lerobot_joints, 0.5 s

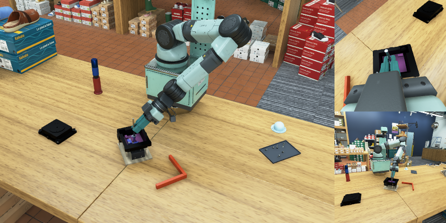R joints -76 69 -52 134 16 -11 75, 410 22 126, 58 -49 -64, -65 -76 -1, 7. Camera 1320 670 973, -72 -40 -57, -48 88 0
{"j1.pos": -76.2, "j2.pos": 68.6, "j3.pos": -51.6, "j4.pos": 133.8, "j5.pos": 16.4, "j6.pos": -10.6, "j7.pos": 75.4, "grip.pos": 8}

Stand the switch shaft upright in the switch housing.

{"j1.pos": -76.0, "j2.pos": 68.6, "j3.pos": -51.1, "j4.pos": 133.3, "j5.pos": 16.4, "j6.pos": -10.0, "j7.pos": 75.3, "grip.pos": 0}
